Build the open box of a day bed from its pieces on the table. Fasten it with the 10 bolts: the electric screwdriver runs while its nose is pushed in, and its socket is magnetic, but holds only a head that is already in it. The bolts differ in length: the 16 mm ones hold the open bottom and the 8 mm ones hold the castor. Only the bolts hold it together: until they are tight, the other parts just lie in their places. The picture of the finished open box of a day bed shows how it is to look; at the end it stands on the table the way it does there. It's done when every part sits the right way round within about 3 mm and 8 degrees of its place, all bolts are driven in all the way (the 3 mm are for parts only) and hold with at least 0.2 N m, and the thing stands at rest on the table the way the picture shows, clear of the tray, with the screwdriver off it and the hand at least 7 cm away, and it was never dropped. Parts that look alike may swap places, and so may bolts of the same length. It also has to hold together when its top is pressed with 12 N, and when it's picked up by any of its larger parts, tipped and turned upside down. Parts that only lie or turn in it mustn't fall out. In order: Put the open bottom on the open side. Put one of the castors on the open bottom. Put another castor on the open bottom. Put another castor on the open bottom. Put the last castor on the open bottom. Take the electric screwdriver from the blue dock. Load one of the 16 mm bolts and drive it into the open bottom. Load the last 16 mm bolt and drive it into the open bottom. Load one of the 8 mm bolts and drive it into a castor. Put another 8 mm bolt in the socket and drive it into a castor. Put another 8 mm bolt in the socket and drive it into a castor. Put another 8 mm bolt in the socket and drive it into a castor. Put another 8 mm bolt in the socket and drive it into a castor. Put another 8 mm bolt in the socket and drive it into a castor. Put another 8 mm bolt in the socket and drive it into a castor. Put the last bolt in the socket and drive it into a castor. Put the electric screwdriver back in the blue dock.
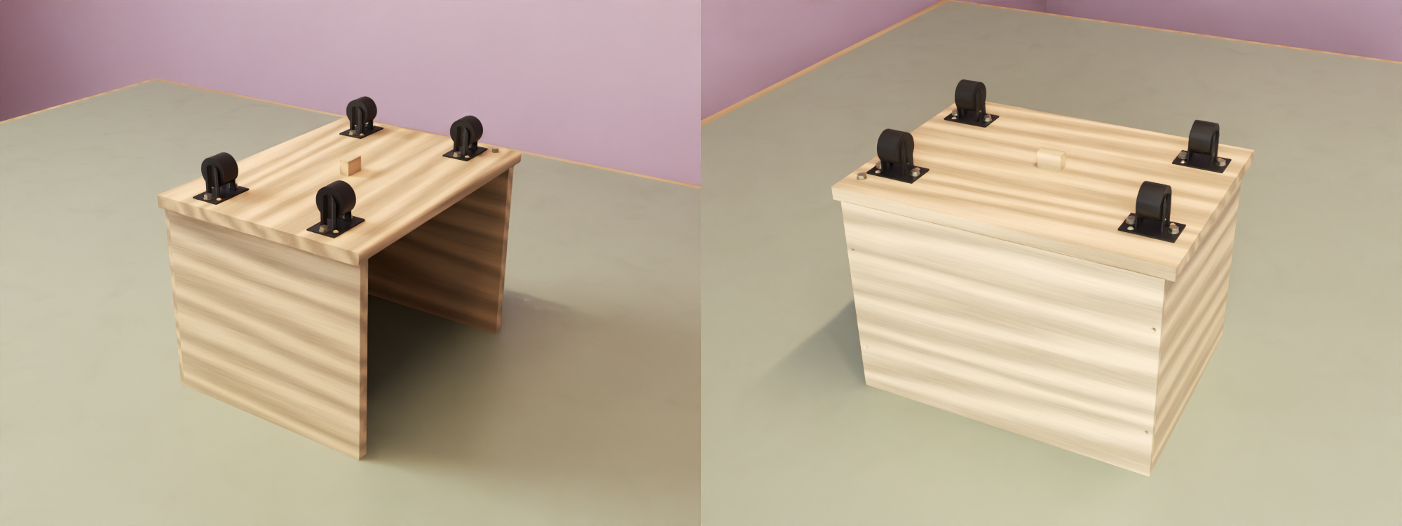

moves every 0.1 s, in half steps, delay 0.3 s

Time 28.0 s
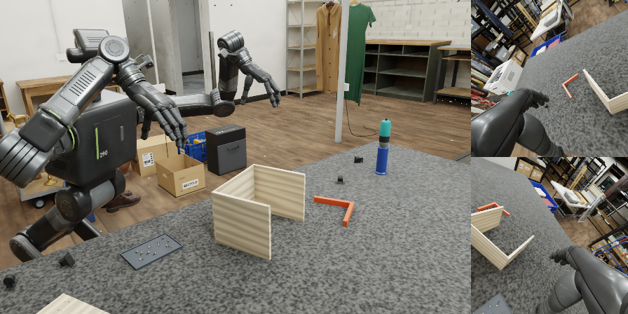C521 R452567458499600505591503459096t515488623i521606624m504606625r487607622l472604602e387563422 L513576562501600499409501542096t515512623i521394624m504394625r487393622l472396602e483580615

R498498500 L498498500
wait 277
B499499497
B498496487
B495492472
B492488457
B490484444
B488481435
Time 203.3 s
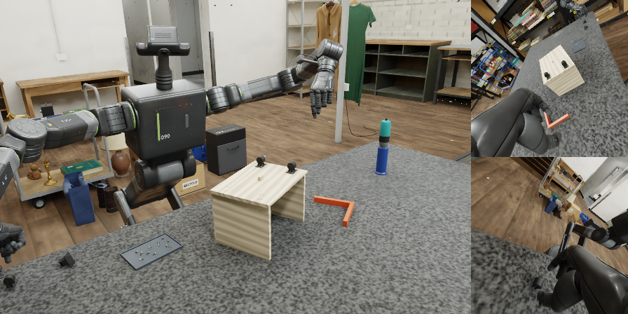C521 R354636433497600497473502596027t515518624i515576626m506544575r490540566l479539559e354572483 L573587561499600498542502591022t515479624i515428626m507456574r490460566l478461559e556566642

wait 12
R500500502
R500508502500502500500
R500516502t500501500i500499500
R501526504
R501530504500502500500i500498500
R499528504t500505499i500494499m500500499
R498522502t501510498i501489498m500500497r500500497l500500497
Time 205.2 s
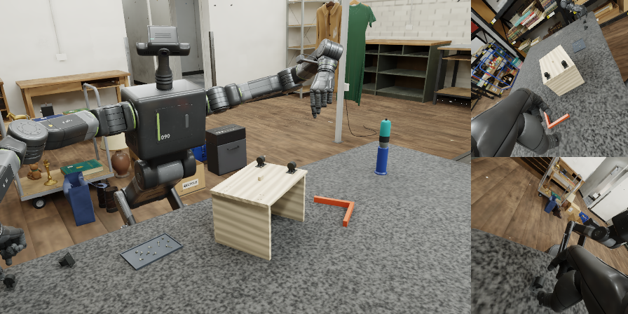C521 R354638433497600497474502597026t515518624i515575626m506544575r490540566l479539559e355573483 L573587561499600498542502591022t515479624i515428626m507456574r490460566l478461559e556566642

R498516502t501514498i502485497l501500497
R500512502t500512498i501488497m500500497r500500497
Rt499495501i499507501m500500502r500500502l500500502
Rt499490502r500500502l500500502
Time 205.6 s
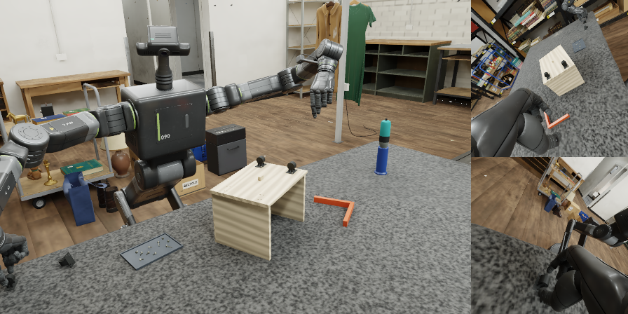C521 R354644433497600497475502597015t516525623i516567624m506544572r490540564l478539558e355576483 L573587561499600498542502591022t515479624i515428626m507456574r490460566l478461559e556566642

Rt499493502i498508502m500500503r500500503l500500503
Rt500503501i499499501
Rt501507500l500500501
Rt500507500i500495500
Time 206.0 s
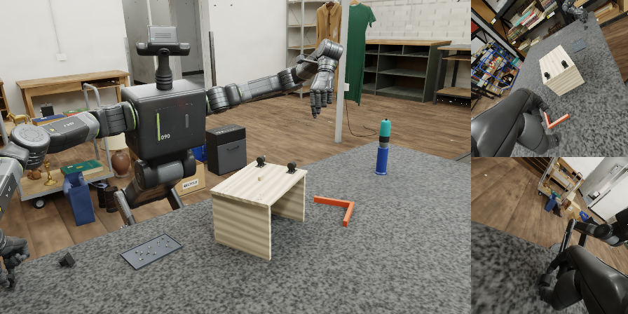C521 R354645433497600497475502597018t515524624i515570625m506544574r490540565l479539559e356576482 L573587561499600498542502591022t515479624i515428626m507456574r490460566l478461559e556566642

Rt500506500i501494500
Ri501494500
Rt500505500i501494500
Rt500505500i500494500
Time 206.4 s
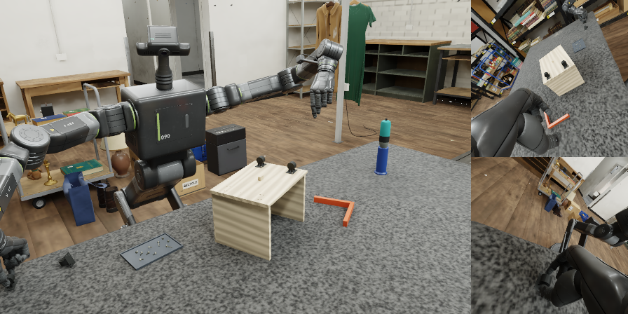C521 R354645433497600497475502597010t515530625i515567626m506543574r490540566l479539560e356576482 L573587561499600498542502591022t515479624i515428626m507456574r490460566l478461559e556566642

Rt500501499i500498499
Rt501506497i501493497m500500499r500500499l500500499
Rt501512496i502488496m500500497r500500497l501500497
Rt501515495i502486495
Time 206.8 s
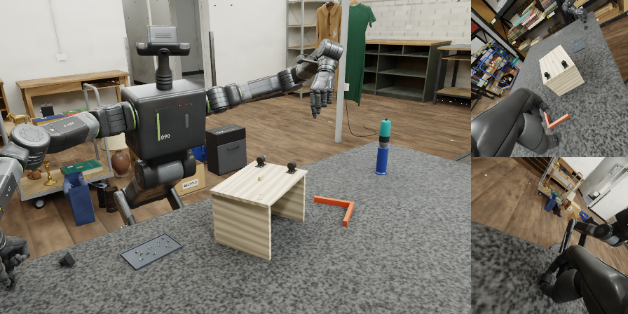C521 R354645433497600497475502597004t515534625i515562626m506544574r490540566l479539560e356576482 L573587561499600498542502591022t515479624i515428626m507456574r490460566l478461559e556566642

Ri502487496m500500497r500500497l501501497
Rm500500497r500500497l501500497
Rm500500497r500500497l501500498
Rm500500497r500500497l500500498
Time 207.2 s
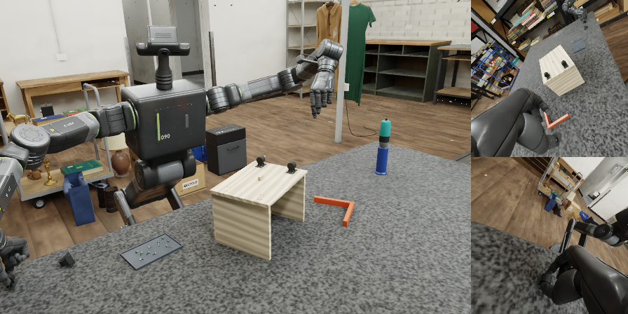C521 R354645433497600497475502597003t515534624i516560625m506544572r490540563l479539557e356576482 L573587561499600498542502591022t515479624i515428626m507456574r490460566l478461559e556566642

Rt502513496m500500497r500500497l500500498
Rm500500497l500500498
Rm500500497r500501498l500501498
Rm500500497
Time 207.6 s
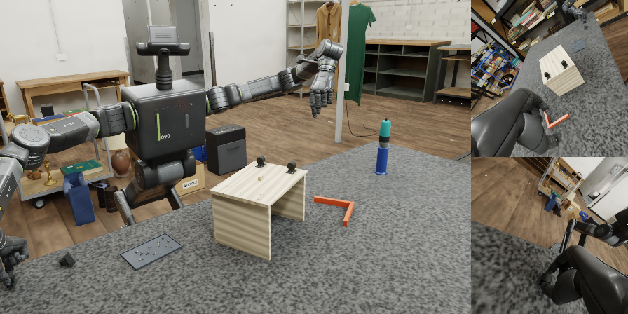C521 R354645433497600497475502597002t515535624i516560625m506544568r491540560l479539554e356576482 L573587561499600498542502591022t515479624i515428626m507456574r490460566l478461559e556566642

Rr499501499
Rm500501498r499501499l500501499
hold
Rr500501499l500501499
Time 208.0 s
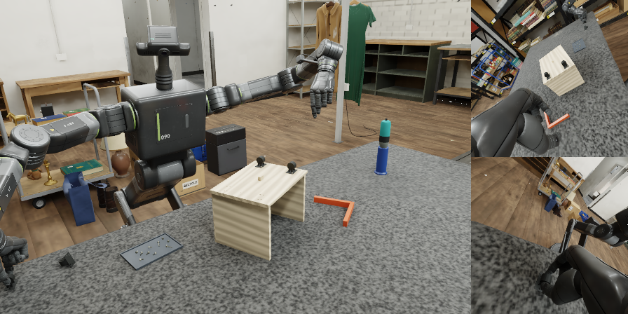C521 R354645433497600497475502597003t515535624i516560625m507544564r490541558l479540552e356576482 L573587561499600498542502591022t515479624i515428626m507456574r490460566l478461559e556566642

Rr500501499
Rr500502499
R501496504
R501486504
R505472505500496500500
R521458510497490497500
R540450515497480495500
R558452520496472493500
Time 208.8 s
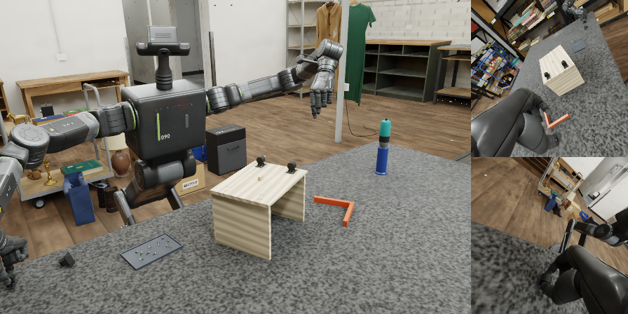C521 R354644433497600497475502597003t515535624i516560625m507545563r490543556l478542551e355576483 L573587561499600498542502591022t515479624i515428626m507456574r490460566l478461559e556566642

R569460523496466491500
R573466524496464491500
R573466524495462489500
R575464524495462489500
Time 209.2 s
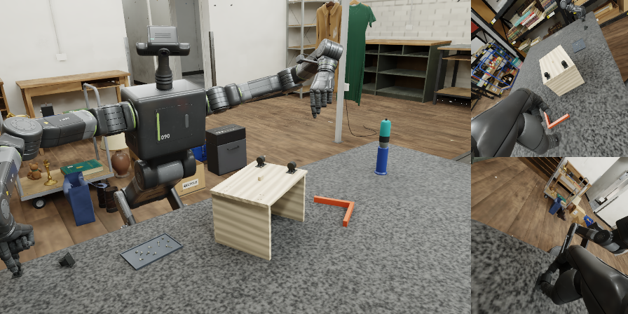C521 R361636436500600495464505593003t515535624i516560625m507545563r490543556l478542551e350570485 L573587561499600498542502591022t515479624i515428626m507456574r490460566l478461559e556566642

R573464524495462489500
R573466524496462491500
R575466524496462491500
R577466524496462493500
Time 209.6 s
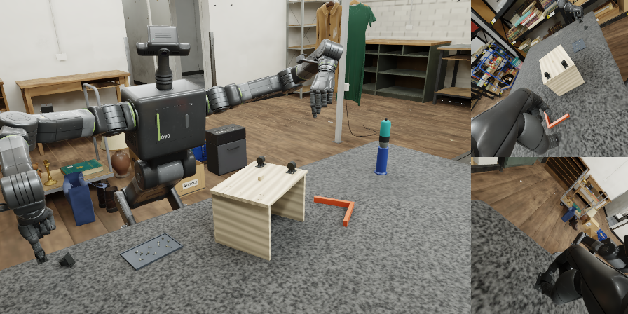C521 R376630441508599493443511581003t515535624i516560625m507545563r490543556l478542551e348567487 L573587561499600498542502591022t515479624i515428626m507456574r490460566l478461559e556566642

R577468524496462493500
R577468524495462495500
R577466524495462495500e533472492
R575466522495462495500
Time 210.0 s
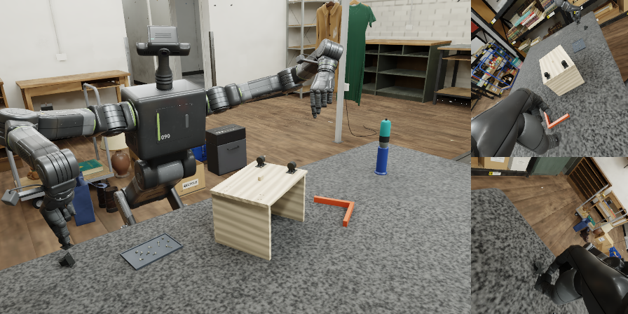C521 R390623445516598493425517564003t515535624i516560625m507545563r490543556l478542551e350564487 L573587561499600498542502591022t515479624i515428626m507456574r490460566l478461559e556566642

R573468522497462495500
R570470521497462495500
R573470522495462495500
R577468522495462497500
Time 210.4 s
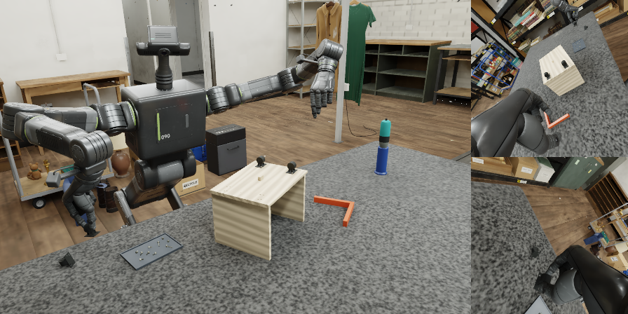C521 R405617450521598494412521542003t515535624i516560625m507545563r490543556l478542551e356559485 L573587561499600498542502591022t515479624i515428626m507456574r490460566l478461559e556566642

R577468524496462499500i502487495
R579466523496460499500e561462498
R578468525494462501500e563450506
R576466526494462501500
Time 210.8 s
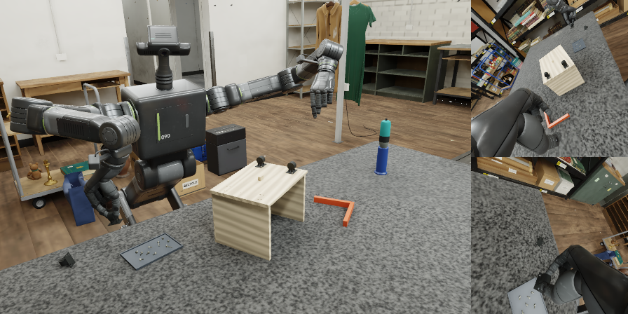C521 R419612454524597497405524519003t515535624i516560625m507545563r490543556l478542551e364555483 L573587561499600498542502591022t515479624i515428626m507456574r490460566l478461559e556566642

R574468526494462501500
R571468525494462501500
R573468524495462503500e562472511
R575466524495462503500t502513496e568458519
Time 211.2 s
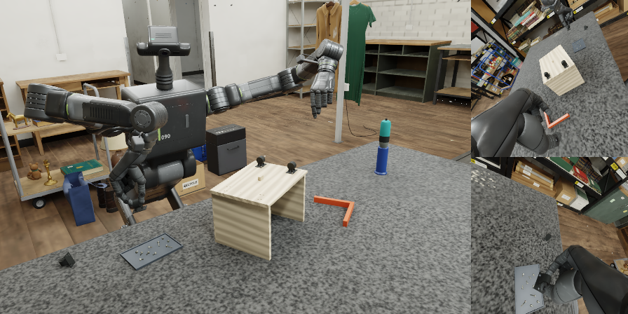C521 R434606459524597500403524493003t515535624i516560625m507545563r490543556l478542551e375547484 L573587561499600498542502591022t515479624i515428626m507456574r490460566l478461559e556566642

R577466524495462503500
R579464525493460504500e574464526
R580466527494460508500
R584466526492460510500
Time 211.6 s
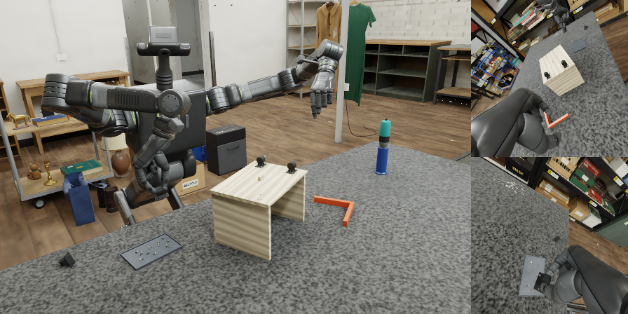C521 R448600464521598502408521468003t515535624i516560625m507545563r490543556l478542551e387542486 L573587561499600499542502591022t515479624i515428626m507456574r490460566l478461559e556566642

R584466526492462510500
R584474528492460510500e580482535
R582482527492460510500
R579496525492462508500
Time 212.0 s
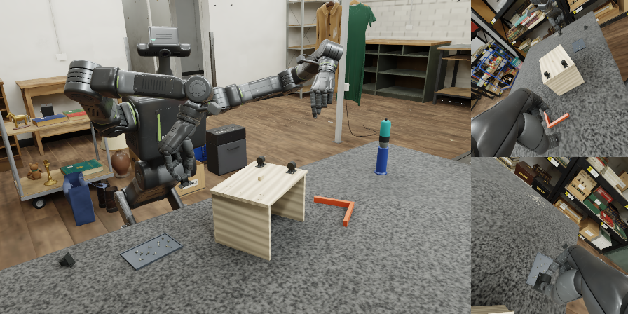C521 R463594469516599503419515444003t515535624i516560625m507545563r490543556l478542551e401536491 L573587561499600498542502591022t515479624i515428626m507456574r490460566l478461559e556566642

R571512523494468508500
R555524516495474505500
R533526511497482503500
R513522505
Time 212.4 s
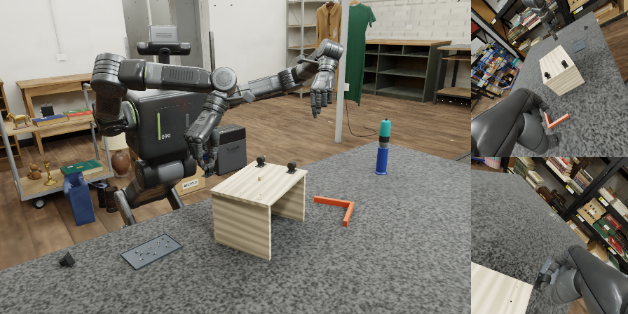C521 R479591474508600501435506424003t515535624i516560625m507545563r490543556l478542551e416534497 L573587561499600498542502591022t515479624i515428626m507456574r490460566l478461559e556566643

R500514502
R496506501
hold
R496500501500500500500
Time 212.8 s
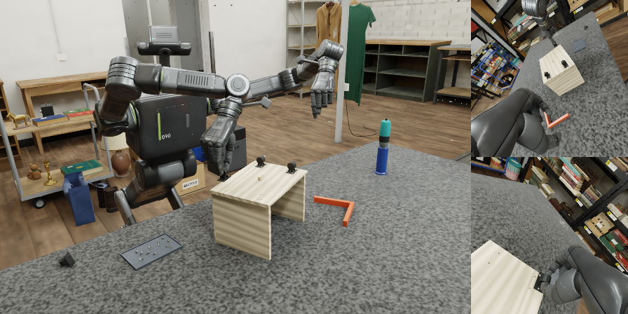C521 R487596476505600500446502416003t515535624i516560625m507545563r490543556l478542551e423537499 L573587561499600498542502591022t515479624i515428626m507456574r490460566l478461559e556566642

hold
hold
hold
hold
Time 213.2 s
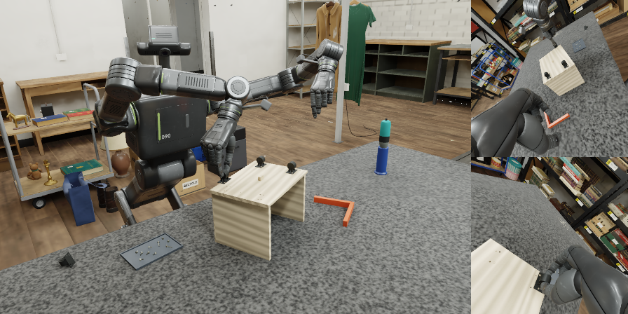C521 R487597476505600500446502416003t515535624i516560625m507545563r490543556l478542551e423537499 L573587561499600498542502591022t515479624i515428626m507456574r490460566l478461559e556566642

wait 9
R500498498
R500500498
R502504498
R503506497498502500500
R504508499
R504508499498502500500
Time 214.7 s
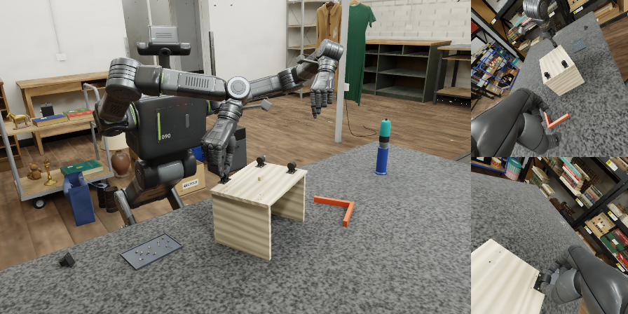C521 R487597476505600500446502416003t515535624i516560625m507545563r490543556l478542551e423537499 L573587561499600498542502591022t515479624i515428626m507456574r490460566l478461559e556566642

R504508499
R504506499498502500500
R502506500
R500508500
